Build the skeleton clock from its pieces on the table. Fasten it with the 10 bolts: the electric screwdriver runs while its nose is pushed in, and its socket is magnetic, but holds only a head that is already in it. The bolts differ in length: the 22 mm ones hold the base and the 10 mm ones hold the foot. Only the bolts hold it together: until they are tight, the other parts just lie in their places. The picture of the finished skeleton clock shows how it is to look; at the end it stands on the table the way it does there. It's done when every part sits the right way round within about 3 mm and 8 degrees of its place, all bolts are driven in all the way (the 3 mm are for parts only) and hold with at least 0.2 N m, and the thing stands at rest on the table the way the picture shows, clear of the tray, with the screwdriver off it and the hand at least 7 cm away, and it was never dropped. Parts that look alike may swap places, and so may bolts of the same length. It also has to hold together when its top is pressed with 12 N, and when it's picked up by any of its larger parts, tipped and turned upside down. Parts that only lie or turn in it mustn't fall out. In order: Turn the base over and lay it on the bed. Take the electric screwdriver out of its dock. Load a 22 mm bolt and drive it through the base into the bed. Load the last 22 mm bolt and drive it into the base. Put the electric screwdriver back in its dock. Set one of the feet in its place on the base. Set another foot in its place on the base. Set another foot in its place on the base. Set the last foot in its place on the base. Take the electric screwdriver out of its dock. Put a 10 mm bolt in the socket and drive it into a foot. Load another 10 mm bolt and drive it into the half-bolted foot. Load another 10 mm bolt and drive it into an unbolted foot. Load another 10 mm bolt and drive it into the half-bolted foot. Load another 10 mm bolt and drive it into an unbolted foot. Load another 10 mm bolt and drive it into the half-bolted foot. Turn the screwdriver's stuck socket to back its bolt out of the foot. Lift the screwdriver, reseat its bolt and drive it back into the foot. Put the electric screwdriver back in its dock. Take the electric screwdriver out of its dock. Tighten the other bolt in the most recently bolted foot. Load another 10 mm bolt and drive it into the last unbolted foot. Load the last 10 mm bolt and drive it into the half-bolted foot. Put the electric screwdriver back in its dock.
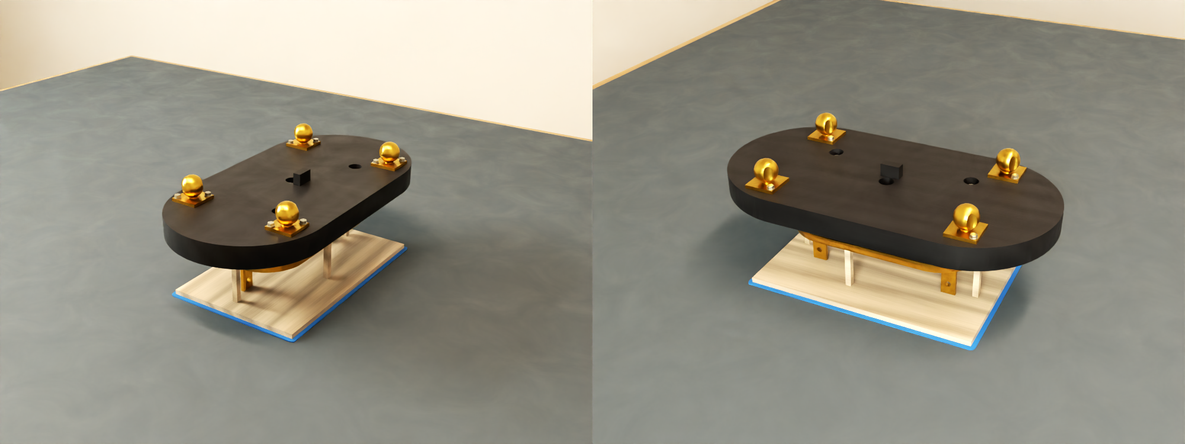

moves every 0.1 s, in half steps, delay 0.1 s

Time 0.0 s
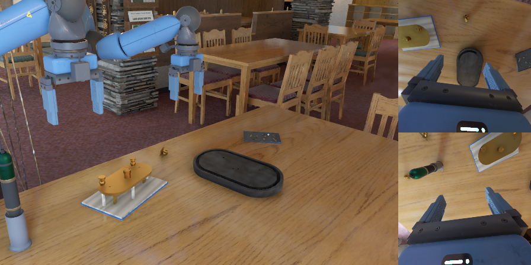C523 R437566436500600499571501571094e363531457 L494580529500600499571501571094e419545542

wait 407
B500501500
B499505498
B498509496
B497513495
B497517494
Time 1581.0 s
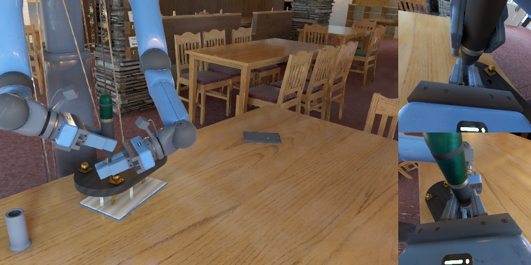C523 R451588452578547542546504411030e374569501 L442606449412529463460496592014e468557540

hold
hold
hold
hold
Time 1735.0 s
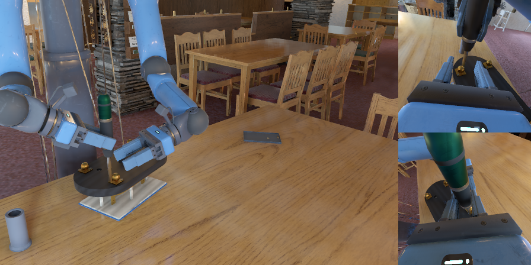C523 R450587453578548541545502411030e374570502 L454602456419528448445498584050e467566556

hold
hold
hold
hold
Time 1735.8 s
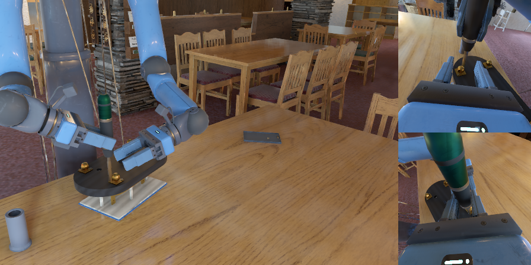C523 R450587453578548541545502411030e374570502 L454602456419528448445498584050e467566556

hold
hold
hold
hold
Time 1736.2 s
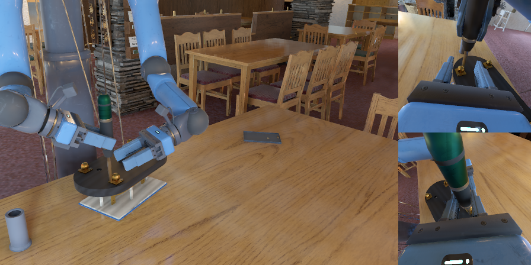C523 R450587453578548541545502411029e374570502 L454602456419528448445498584050e467566556

hold
hold
hold
hold
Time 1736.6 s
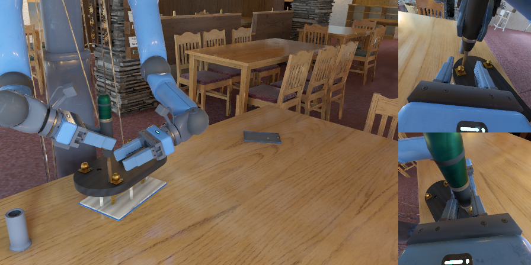C523 R450587453578548541546502411029e374570502 L454602456419528448445498584050e467566556

hold
hold
hold
hold
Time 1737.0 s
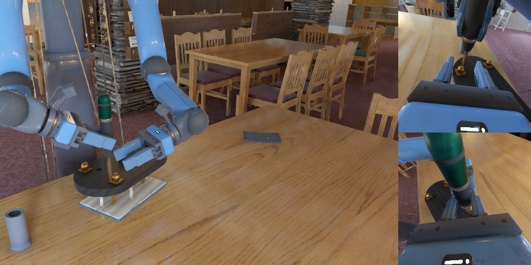C523 R450587453578548541545502411029e374570502 L454602456419528448445498584050e467566556

hold
hold
hold
hold
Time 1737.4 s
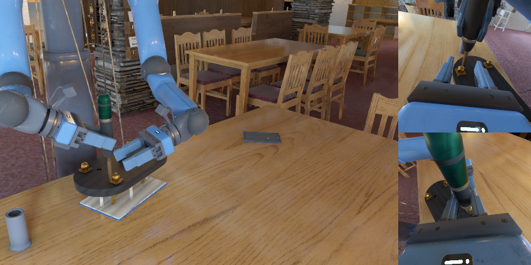C523 R450587453578548541545502411029e374570502 L454602456419528448445498584050e467566556

hold
hold
hold
hold
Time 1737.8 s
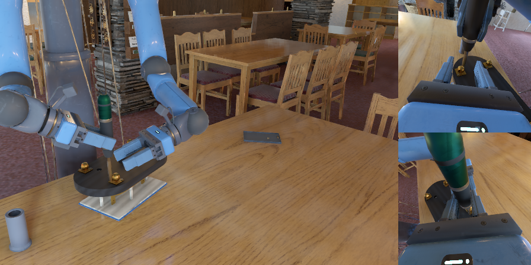C523 R450587453578548541545502411030e374570502 L454602456419528448445498584050e467566556

hold
hold
hold
hold
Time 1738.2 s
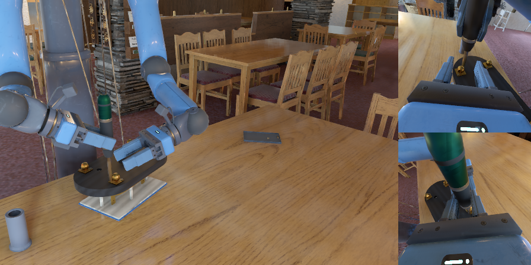C523 R450587453578548540545502411029e373570502 L454602456419528448445498584050e467566556

hold
hold
hold
hold
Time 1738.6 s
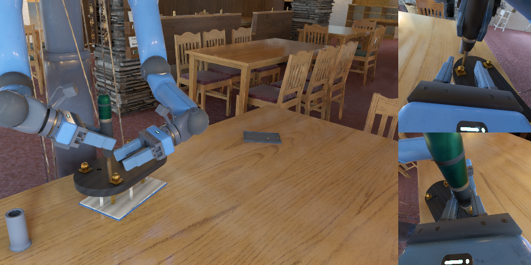C523 R450587453578548541545502411029e374570502 L454602456419528448445498584050e467566556

hold
hold
hold
hold
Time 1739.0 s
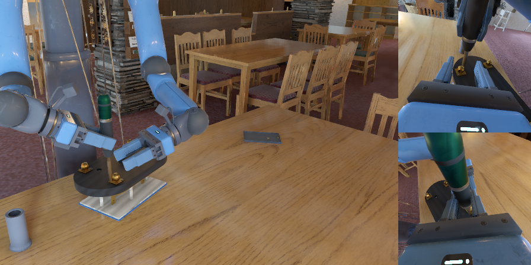C523 R450587453578548541545502411030e374570502 L454602456419528448445498584050e467566556

hold
hold
hold
hold
